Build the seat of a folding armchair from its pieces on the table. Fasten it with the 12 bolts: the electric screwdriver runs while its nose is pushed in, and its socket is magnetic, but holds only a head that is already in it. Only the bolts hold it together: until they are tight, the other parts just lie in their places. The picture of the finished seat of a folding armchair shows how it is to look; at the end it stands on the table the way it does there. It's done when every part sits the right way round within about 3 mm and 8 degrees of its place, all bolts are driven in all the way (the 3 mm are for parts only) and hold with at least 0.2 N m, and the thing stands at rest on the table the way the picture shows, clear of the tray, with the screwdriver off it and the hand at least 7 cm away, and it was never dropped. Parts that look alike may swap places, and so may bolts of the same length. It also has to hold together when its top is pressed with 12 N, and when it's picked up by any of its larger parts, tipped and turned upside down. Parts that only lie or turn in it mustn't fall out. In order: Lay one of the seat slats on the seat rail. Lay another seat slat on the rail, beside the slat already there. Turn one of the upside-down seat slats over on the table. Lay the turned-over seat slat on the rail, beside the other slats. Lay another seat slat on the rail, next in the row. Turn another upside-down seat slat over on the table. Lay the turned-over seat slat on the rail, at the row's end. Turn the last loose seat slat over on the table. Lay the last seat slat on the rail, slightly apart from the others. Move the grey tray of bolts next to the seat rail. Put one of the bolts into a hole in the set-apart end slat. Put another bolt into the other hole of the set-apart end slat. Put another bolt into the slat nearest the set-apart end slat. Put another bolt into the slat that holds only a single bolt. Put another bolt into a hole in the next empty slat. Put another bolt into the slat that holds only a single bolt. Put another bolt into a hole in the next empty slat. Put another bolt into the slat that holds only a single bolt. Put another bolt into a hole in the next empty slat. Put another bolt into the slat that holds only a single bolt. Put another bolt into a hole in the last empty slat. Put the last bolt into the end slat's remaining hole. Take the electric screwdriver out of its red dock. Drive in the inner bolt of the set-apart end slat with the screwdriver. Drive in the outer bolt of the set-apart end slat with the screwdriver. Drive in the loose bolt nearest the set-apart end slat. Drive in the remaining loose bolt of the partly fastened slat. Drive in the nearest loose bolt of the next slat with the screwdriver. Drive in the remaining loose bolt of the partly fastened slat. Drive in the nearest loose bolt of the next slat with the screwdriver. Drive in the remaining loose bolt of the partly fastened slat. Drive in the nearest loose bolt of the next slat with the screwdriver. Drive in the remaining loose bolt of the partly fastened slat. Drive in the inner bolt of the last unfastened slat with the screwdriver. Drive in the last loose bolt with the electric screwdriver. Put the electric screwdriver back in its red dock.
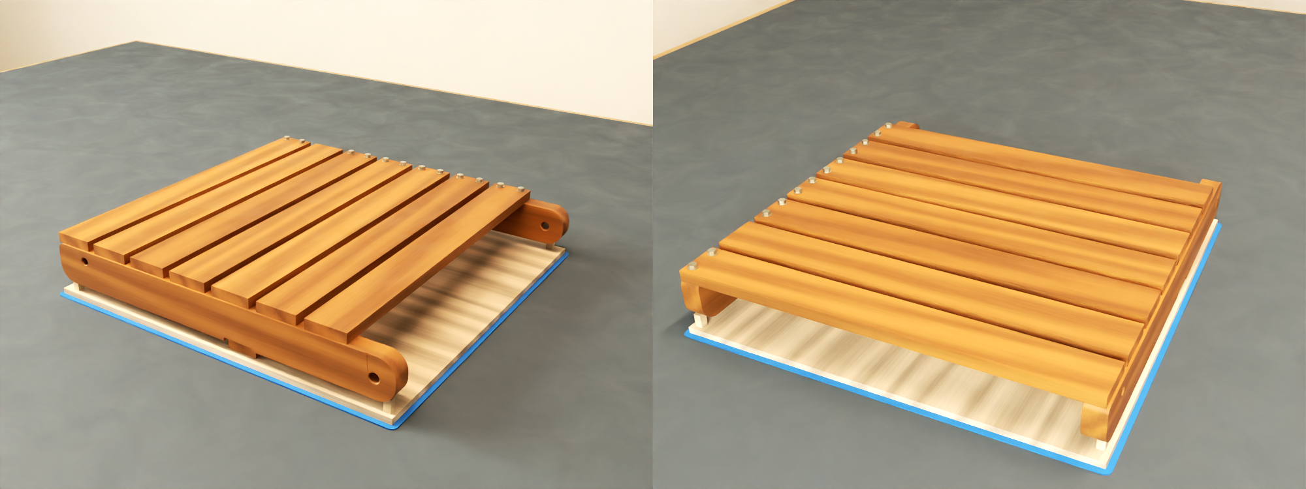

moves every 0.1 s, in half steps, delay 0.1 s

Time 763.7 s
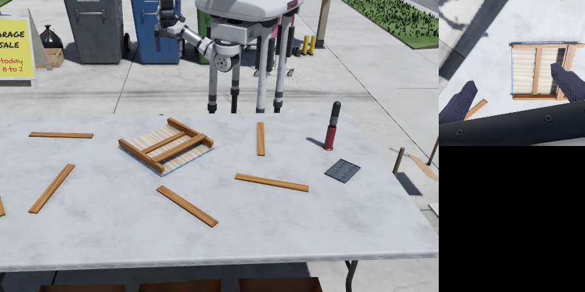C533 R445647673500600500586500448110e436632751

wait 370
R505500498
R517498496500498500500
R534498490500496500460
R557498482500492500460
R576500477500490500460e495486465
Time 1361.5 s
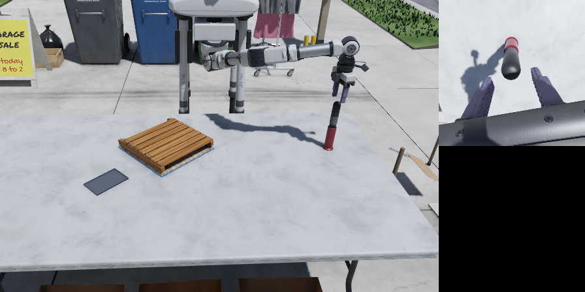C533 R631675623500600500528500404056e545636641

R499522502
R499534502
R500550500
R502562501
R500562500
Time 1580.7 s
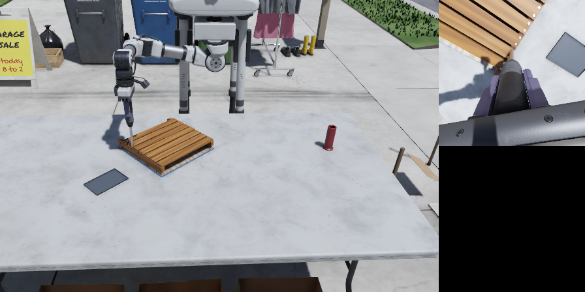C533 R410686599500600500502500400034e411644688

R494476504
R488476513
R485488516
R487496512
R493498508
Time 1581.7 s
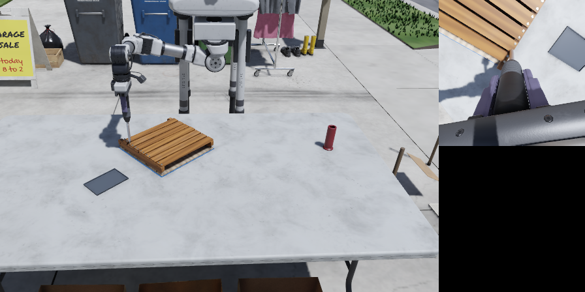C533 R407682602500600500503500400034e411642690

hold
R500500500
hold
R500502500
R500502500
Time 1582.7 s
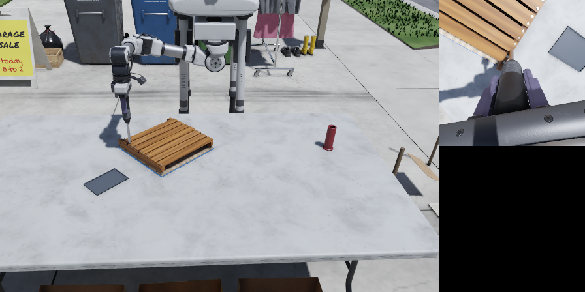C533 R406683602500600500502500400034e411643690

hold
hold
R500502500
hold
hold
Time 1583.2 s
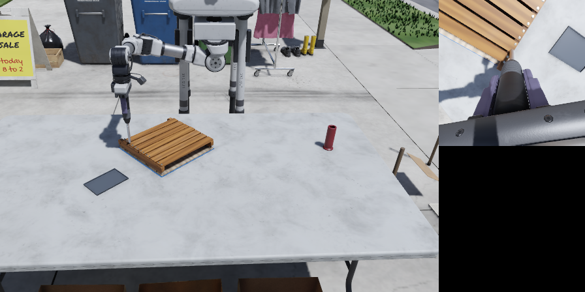C533 R406683602500600501502501400034e411643690

hold
hold
hold
hold
hold
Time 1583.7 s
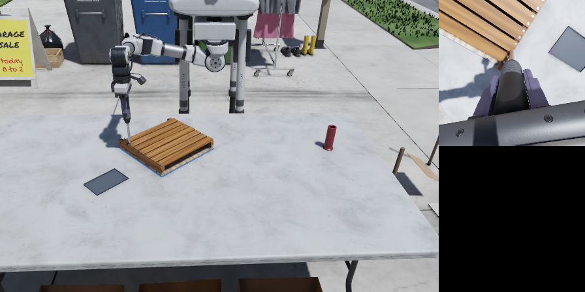C533 R406683602500600500502500400034e411643690

hold
hold
hold
hold
R500504500
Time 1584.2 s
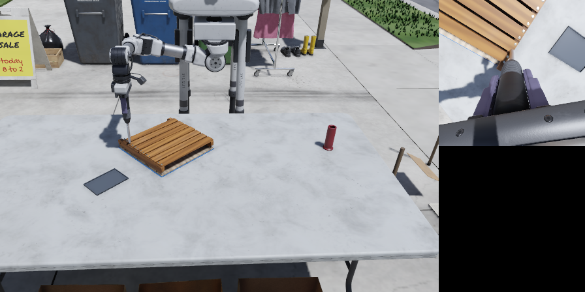C533 R406683602500600500502500400034e411643690

R500506500
R500508500
hold
R500506500
R500506500
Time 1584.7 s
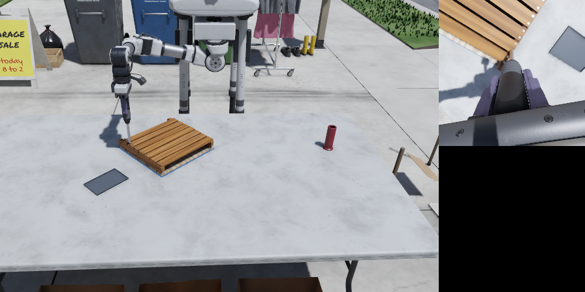C533 R406684602499600501502501400034e411643690

R500506500
hold
R501506498
R501508498
hold
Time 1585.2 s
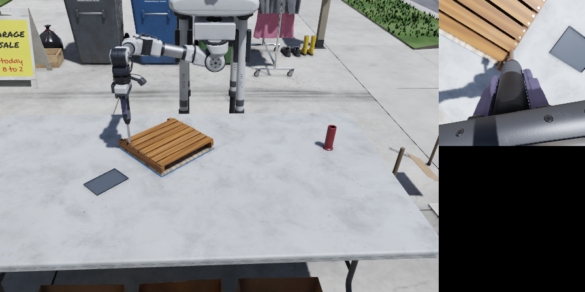C533 R406685602500600500502500400034e411643690

hold
R500506500
R500508500
hold
hold
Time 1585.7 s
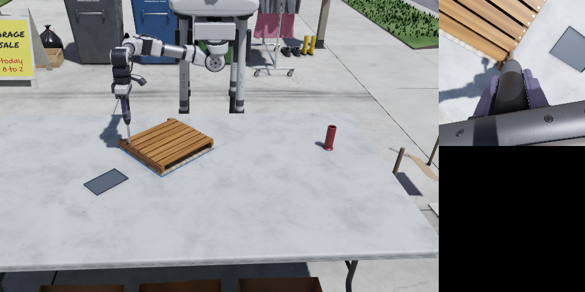C533 R407685602499600500502500400034e411643690

hold
R501508498
hold
R500508500
R500508500
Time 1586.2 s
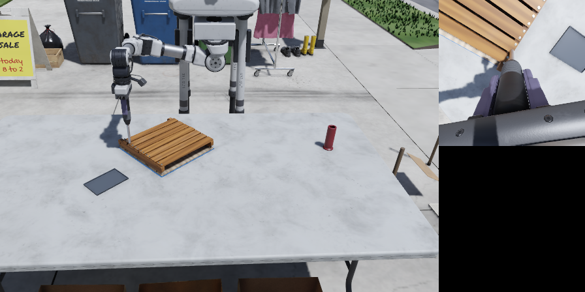C533 R407685602499600501502501400034e411644690

hold
hold
R501508498
hold
hold
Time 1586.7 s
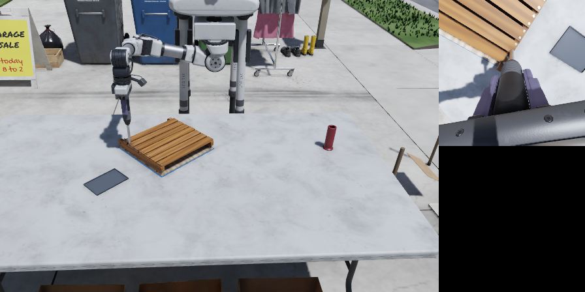C533 R407685602499600500502500400034e411644691

R498508499
hold
R500508500
R501508498
hold
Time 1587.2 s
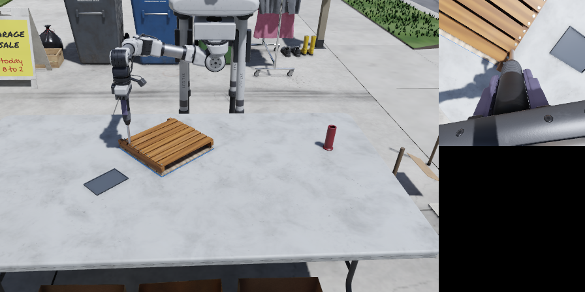C533 R406686602499600500502500400034e411644691

hold
R500508500
hold
hold
R501508498
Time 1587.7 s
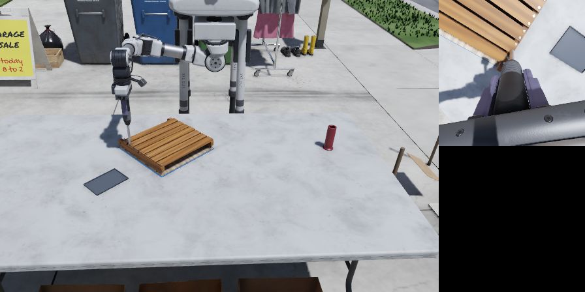C533 R406686602499600500502500400034e411644691

hold
hold
R500508500
hold
hold
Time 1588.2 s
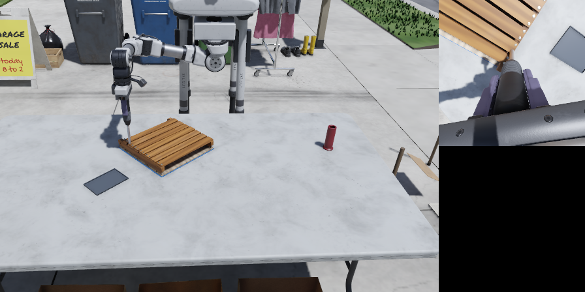C533 R407686602499600500502500400034e411644691

R499508497
hold
R501510498
hold
R500508500
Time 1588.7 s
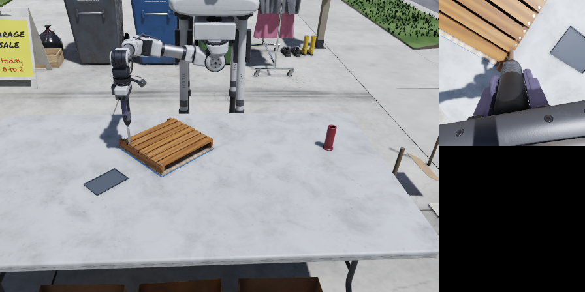C533 R407686602499600500502501400034e411644690

hold
hold
hold
hold
R501510498
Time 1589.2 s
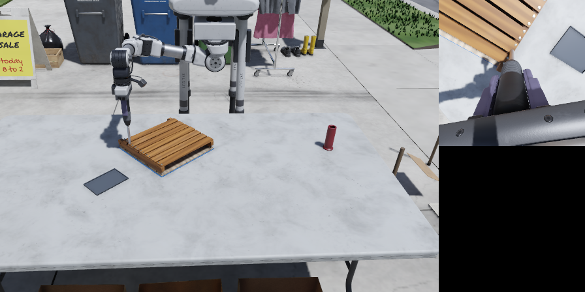C533 R407686602499600500502500400034e410644691

hold
hold
hold
hold
hold
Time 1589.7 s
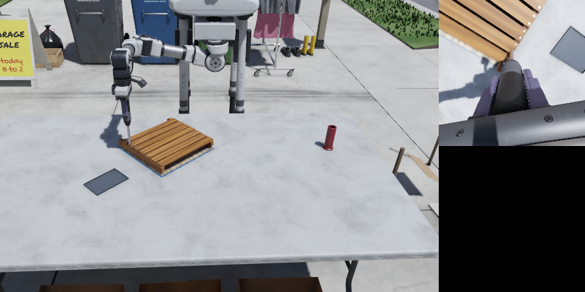C533 R407686602499600500502500400034e410644691

hold
hold
hold
hold
hold
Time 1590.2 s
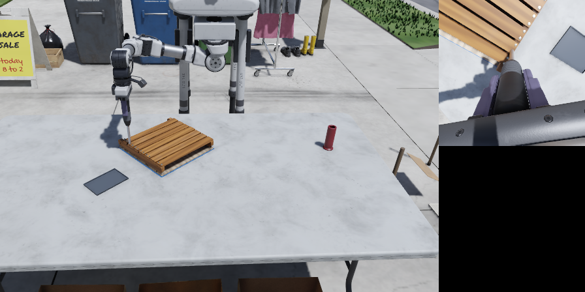C533 R407686602499600500502500400034e410644691

hold
hold
hold
hold
hold
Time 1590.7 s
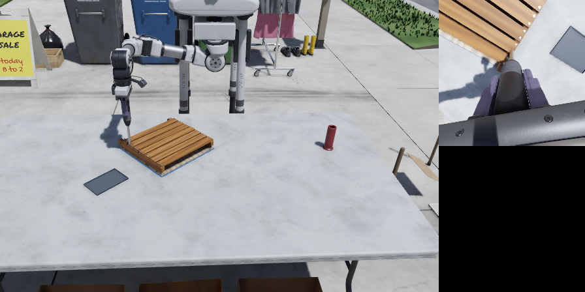C533 R407686602499600500502500400034e410644691

hold
hold
hold
hold
hold
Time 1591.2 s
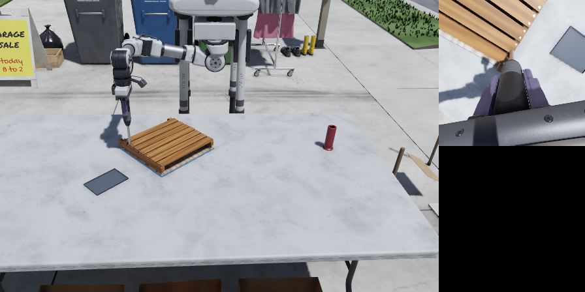C533 R407686602499600500502500400034e410644691

hold
hold
hold
hold
hold
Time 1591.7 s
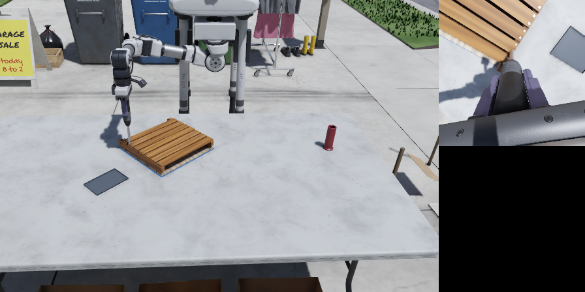C533 R407686602499600500502500400034e410644691

hold
hold
R500506500
R500500500
R500492500
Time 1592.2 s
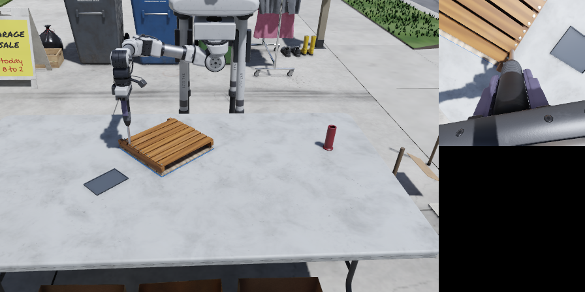C533 R407686602499600500502500400034e410644691

R497482503
R493476508
R488472514
R484484517
R486494514
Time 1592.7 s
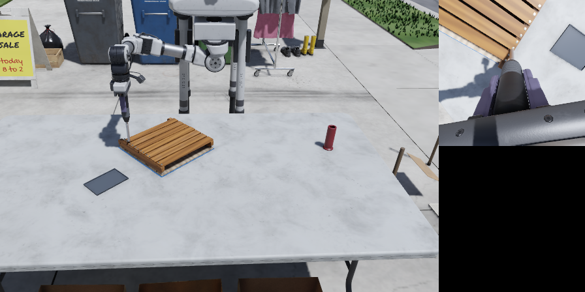C533 R405682604500600500502500400034e411642693

R492500510
R498500506
R499498502
hold
hold
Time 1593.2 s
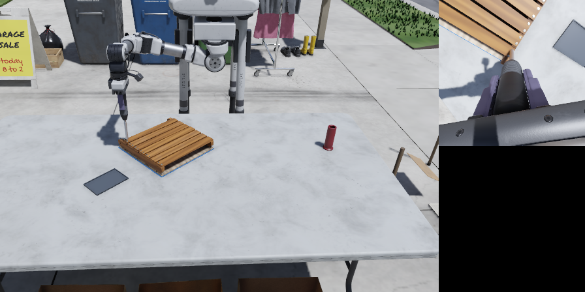C533 R403682606500600500502500400034e410642694

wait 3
R500500500
R501500498
R501502498
R501502498
R500504500
hold
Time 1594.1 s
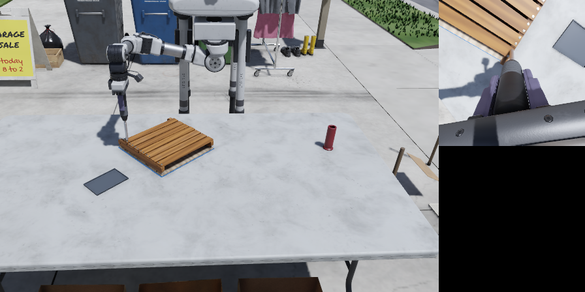C533 R403683606500600500502500400034e410643694

R499502502
R500502500
R500504500
R500504500
hold
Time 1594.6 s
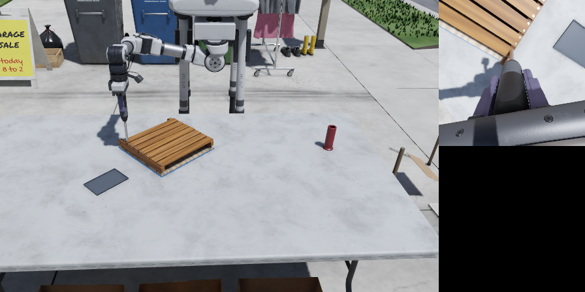C533 R403683606499600500502501400034e410643694

hold
R500502500
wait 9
R501504498
R501506498
R500508500
hold
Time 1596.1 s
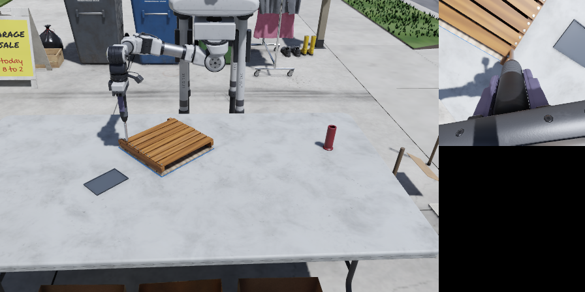C533 R403684606499600501502501400034e410643694

R500506500
R500508500
hold
hold
R500506500
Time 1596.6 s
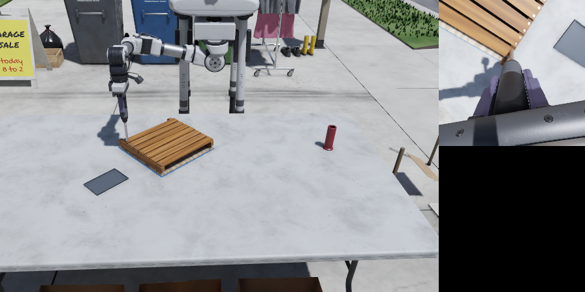C533 R403684606499600500503500400034e410643694

R498508499
hold
R500508500
hold
hold
